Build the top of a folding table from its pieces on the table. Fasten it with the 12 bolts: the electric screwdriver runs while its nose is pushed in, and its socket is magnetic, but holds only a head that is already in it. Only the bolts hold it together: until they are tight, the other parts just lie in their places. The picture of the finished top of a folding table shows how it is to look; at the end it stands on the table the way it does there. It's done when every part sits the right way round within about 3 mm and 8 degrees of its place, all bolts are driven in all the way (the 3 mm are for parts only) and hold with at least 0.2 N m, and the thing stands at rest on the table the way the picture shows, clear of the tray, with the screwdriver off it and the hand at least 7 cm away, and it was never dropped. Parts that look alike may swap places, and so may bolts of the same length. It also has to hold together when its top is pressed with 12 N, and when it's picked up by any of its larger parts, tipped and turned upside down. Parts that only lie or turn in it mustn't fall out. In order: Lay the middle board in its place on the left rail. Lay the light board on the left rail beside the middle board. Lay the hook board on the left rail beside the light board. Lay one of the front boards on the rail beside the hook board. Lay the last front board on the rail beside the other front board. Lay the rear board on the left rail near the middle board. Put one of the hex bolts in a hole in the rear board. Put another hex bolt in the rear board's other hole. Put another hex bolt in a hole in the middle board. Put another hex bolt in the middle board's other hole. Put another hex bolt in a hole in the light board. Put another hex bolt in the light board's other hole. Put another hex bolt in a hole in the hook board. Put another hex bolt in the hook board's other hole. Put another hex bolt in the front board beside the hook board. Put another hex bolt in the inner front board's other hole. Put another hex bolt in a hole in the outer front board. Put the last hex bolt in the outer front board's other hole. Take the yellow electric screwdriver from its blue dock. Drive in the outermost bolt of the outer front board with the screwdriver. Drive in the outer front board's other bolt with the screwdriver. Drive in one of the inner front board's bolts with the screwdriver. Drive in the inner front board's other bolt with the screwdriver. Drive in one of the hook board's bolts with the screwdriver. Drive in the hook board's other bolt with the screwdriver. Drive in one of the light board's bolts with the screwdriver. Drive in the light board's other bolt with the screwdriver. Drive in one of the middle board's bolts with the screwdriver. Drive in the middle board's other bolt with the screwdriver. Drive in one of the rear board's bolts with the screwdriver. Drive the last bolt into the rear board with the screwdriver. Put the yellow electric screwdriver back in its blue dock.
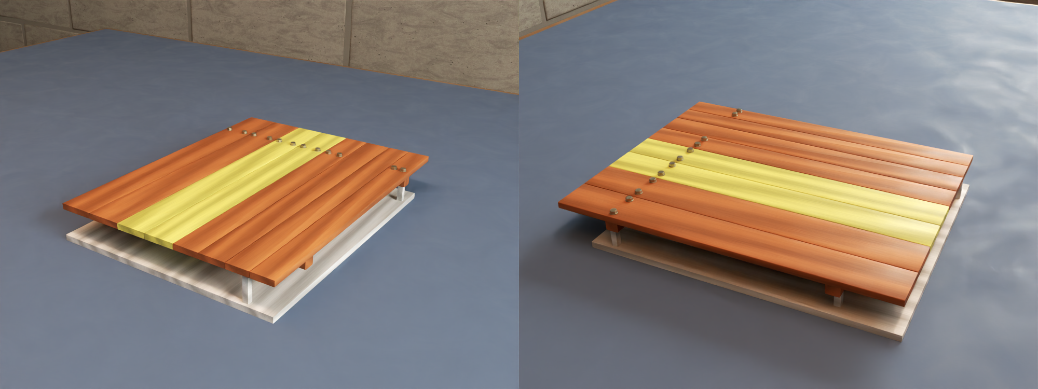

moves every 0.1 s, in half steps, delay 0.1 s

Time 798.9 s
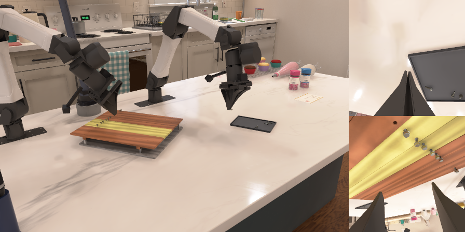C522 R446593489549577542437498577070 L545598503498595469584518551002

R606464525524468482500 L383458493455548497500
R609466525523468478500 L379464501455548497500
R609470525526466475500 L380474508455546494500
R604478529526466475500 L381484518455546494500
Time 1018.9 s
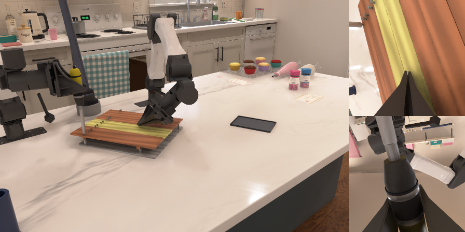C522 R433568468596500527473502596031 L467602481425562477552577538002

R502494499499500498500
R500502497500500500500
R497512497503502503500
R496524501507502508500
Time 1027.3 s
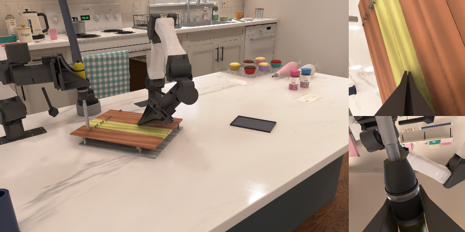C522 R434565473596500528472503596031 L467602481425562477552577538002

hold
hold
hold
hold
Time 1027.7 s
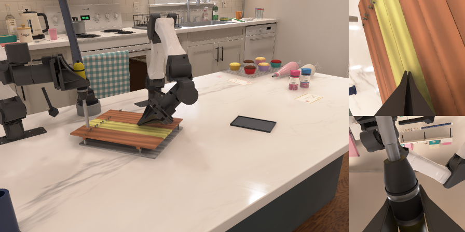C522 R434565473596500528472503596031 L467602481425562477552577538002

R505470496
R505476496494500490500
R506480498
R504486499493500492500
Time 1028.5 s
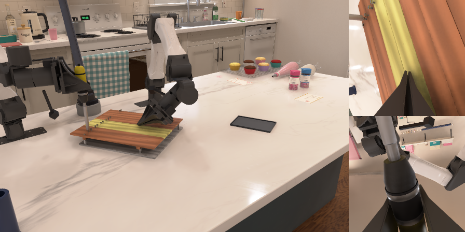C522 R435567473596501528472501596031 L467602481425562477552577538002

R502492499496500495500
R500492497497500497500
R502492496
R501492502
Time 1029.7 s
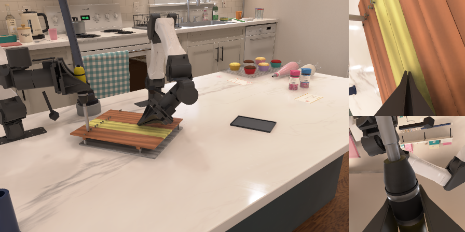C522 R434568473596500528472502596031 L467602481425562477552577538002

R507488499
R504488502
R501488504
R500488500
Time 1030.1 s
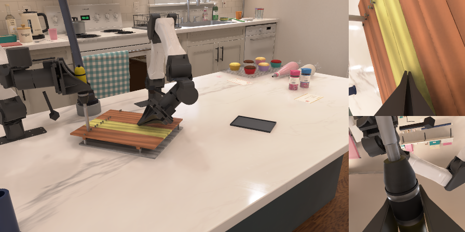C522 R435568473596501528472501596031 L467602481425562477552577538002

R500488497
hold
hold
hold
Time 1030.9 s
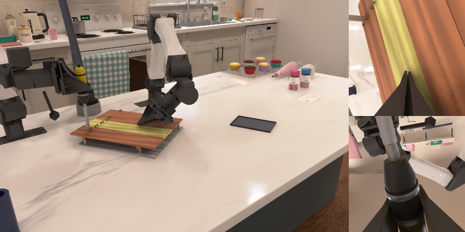C522 R435568473596501527473501596031 L467602481425562477552577538002

hold
hold
hold
hold
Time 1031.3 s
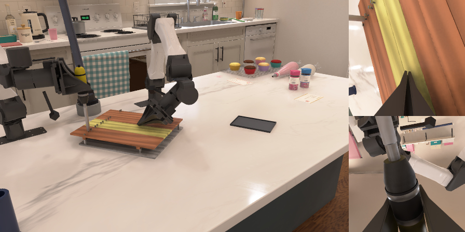C522 R435568473596501527473501596031 L467602481425562477552577538002

hold
R502490499
R500496500499500498500
R500502500501500502500
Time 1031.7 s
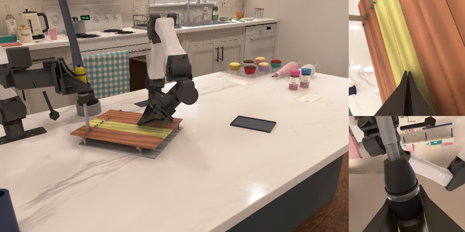C522 R435568473596501527473501596031 L467602481425562477552577538002

R497514500504502505500
R495528504508500509500
R491544502513502515500
R488560508517500520500
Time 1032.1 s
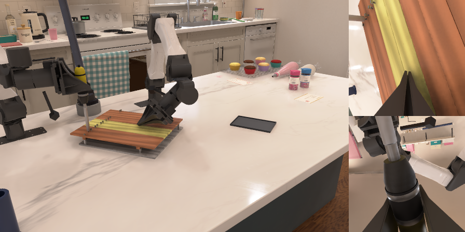C522 R435568473596501527473501596031 L467602481425562477552577538002

R485572510520500523500
R482576513521500524500
R483576514522500526500
R483576514
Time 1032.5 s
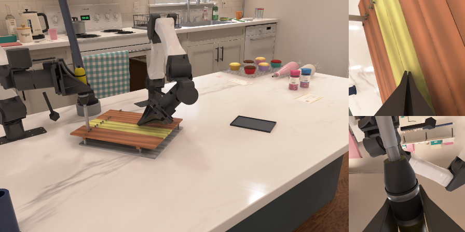C522 R435570473596502527473500596031 L467602481425562477552577538002

hold
hold
hold
R483576514
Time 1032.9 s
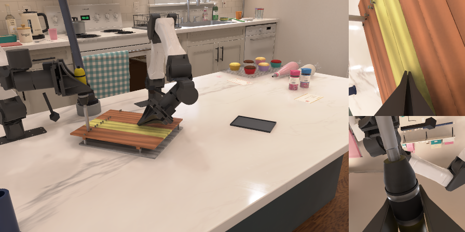C522 R435570473596501527473500596031 L467602481425562477552577538002

hold
R483576514
hold
hold
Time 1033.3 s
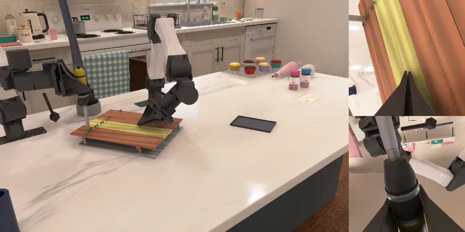C522 R435570473596501527473500596031 L467602481425562477552577538002

R483576514
hold
hold
hold
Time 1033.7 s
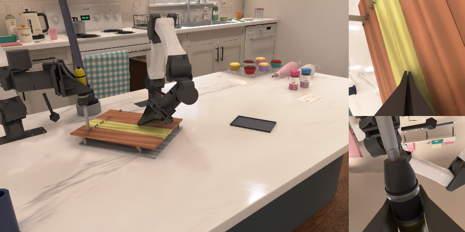C522 R435570473596501527473500596031 L467602481425562477552577538002

hold
hold
R485578516
hold
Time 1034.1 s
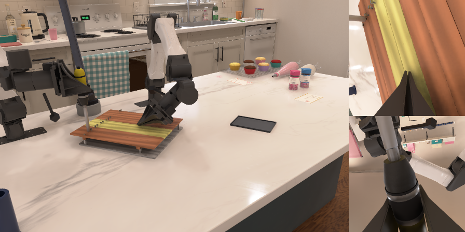C522 R435570473596501527473500596031 L467602481425562477552577538002

hold
R482576516
hold
R485578516
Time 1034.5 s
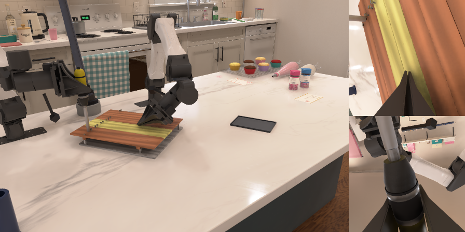C522 R435571473596501526474499596031 L467602481425562477552577538002

hold
R482578516
hold
R483578517
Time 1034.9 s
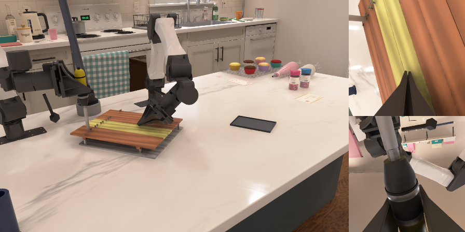C522 R435571472596501526474499596031 L467602481425562477552577538002

hold
hold
hold
R483580517
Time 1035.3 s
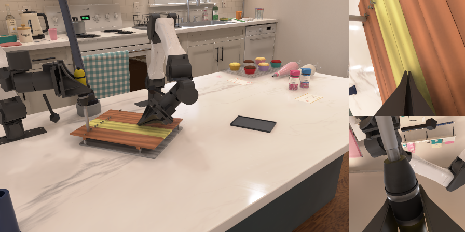C522 R435571473596501527473499596031 L467602481425562477552577538002

hold
hold
hold
hold
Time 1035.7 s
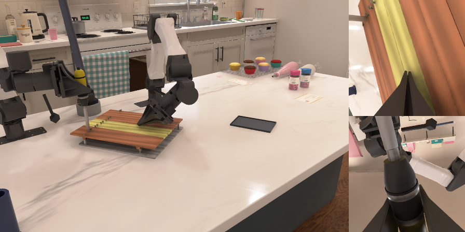C522 R435571473596501526474500596031 L467602481425562477552577538002

hold
hold
hold
hold
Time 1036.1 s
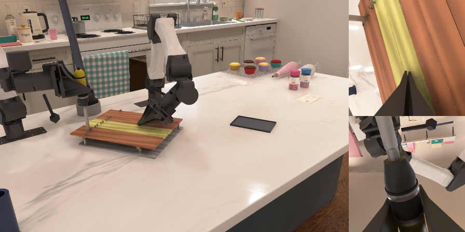C522 R435571473596501527473500596031 L467602481425562477552577538002

hold
hold
hold
hold
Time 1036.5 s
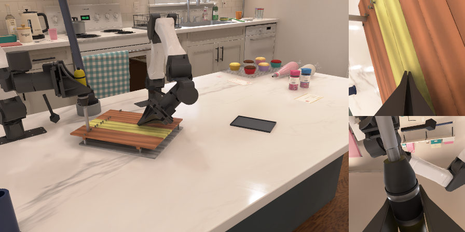C522 R435571473596501527473500596031 L467602481425562477552577538002

hold
hold
hold
hold
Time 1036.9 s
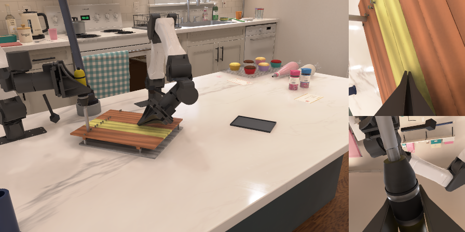C522 R435571473596501527473500596031 L467602481425562477552577538002

hold
R483572514521500527500
R486560512518500524500
R489544509513500518500
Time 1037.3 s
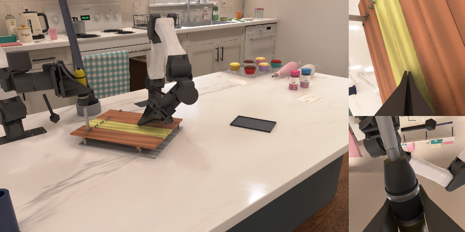C522 R434571473596500527473500596031 L467602481425562477552577538002

R495522504508500512500
R501498502500500503500
R504478499495500494500
R506458495490500488500
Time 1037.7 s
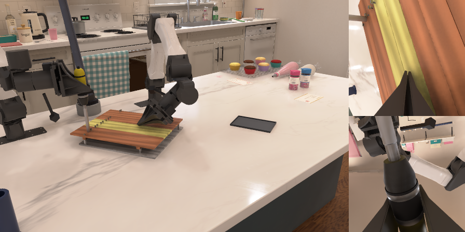C522 R434569473596500527473502596031 L467602481425562477552577538002

R508442493484500482500
R509430495482500479500
R510418494478500474500
R509412492475500471500
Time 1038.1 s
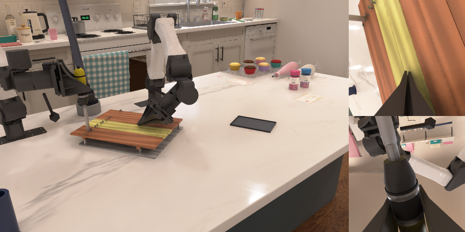C522 R434569473596499527473502596031 L467602481425562477552577538002

R507420496
R506444500
R504462502491500489500
R505472506495500494500
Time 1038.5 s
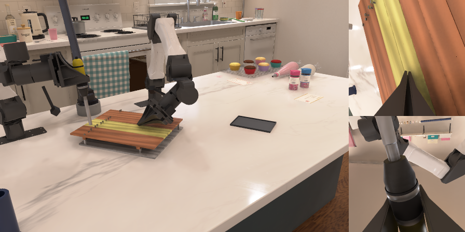C522 R435561472596494527473510596031 L467602481425562477552577538002

R506478510497500497500
R506478513497500497500
R508478512496500495500
R507472508
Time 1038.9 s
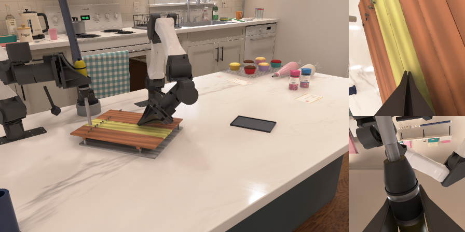C522 R435563475596499528472504596031 L467602481425562477552577538002

R507466502491502489500
hold
R505464496
hold
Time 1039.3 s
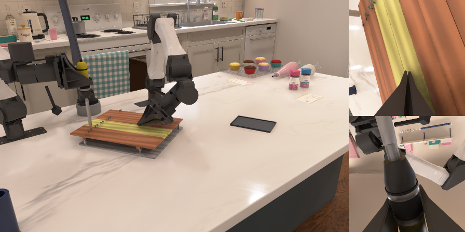C522 R436565476596501528472502596031 L467602481425562477552577538002

hold
hold
hold
hold
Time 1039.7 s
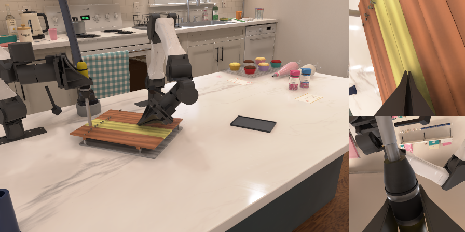C522 R436565476596501528472502596031 L467602481425562477552577538002

hold
hold
hold
hold
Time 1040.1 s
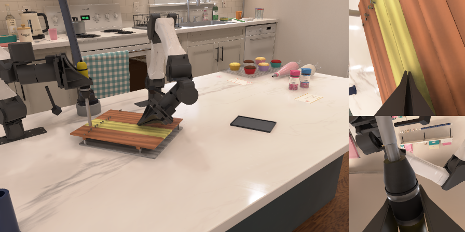C522 R436565476596501528472502596031 L467602481425562477552577538002

hold
hold
hold
hold
hold
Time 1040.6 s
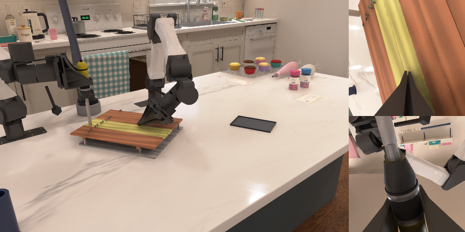C522 R436565476596501528472502596031 L467602481425562477552577538002

hold
hold
hold
hold
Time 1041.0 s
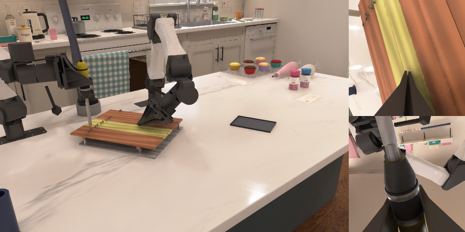C522 R436565476596501528472502596031 L467602481425562477552577538002

hold
hold
hold
hold
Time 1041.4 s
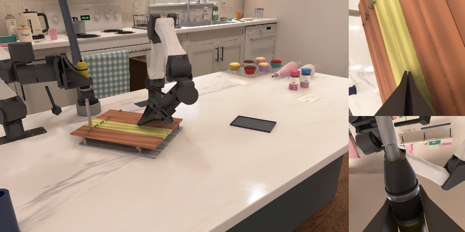C522 R436565476596501528472502596031 L467602481425562477552577538002

hold
hold
hold
hold
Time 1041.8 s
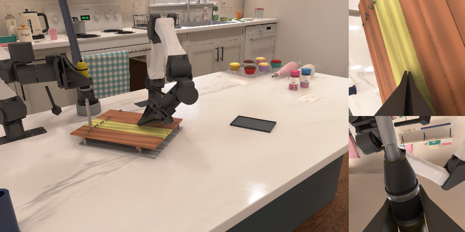C522 R436565476596501528472502596031 L467602481425562477552577538002

hold
hold
hold
hold
hold
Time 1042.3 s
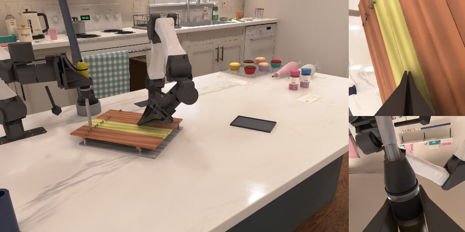C522 R436565476596501528472502596031 L467602481425562477552577538002

hold
hold
hold
hold
hold
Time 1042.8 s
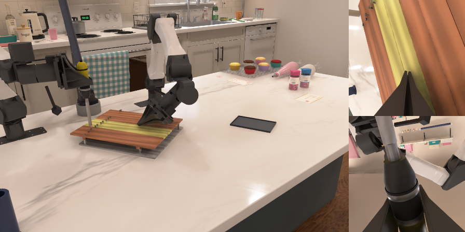C522 R436565476596501528472502596031 L467602481425562477552577538002

hold
hold
hold
hold
hold
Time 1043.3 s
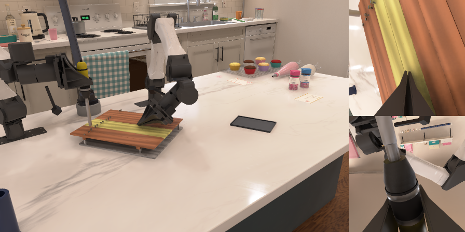C522 R436565476596501528472502596031 L467602481425562477552577538002

hold
hold
hold
hold
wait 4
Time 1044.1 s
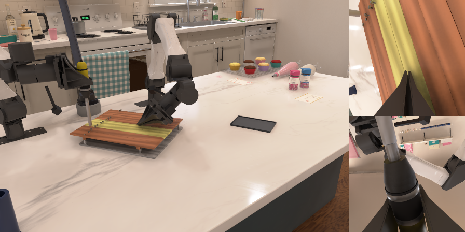C522 R436565476596501528472502596031 L467602481425562477552577537002

hold
hold
hold
hold
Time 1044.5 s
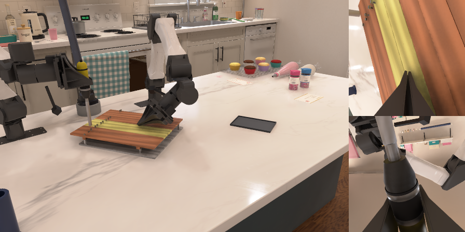C522 R436565476596501528472502596031 L467602481425562477552577537002

hold
hold
hold
R505466496491498487500
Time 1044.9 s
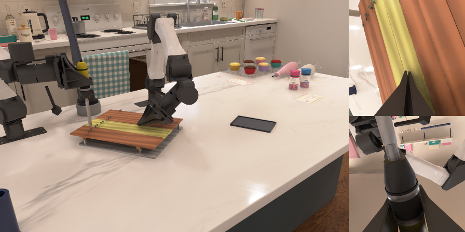C522 R436565476596501528472502596031 L467602481425562477552577537002

R505470496492492488500
R506476498492486488500
R505482496494482490500
R504484499494480490500
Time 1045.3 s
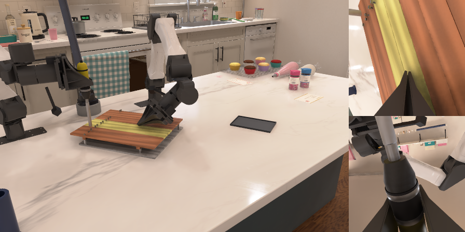C522 R436566477594501533467501594031 L467602481425562477552577537002

R503484500494484490500
R503484500494488490500
R502490499495494494500
R503492497496498495500
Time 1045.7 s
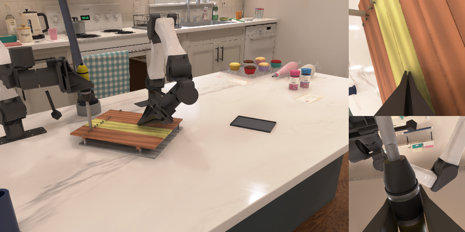C522 R436567477590500543457501590031 L467602481425562477552577537002

R503494495497500497500
R502494496
R504492502
R501492504
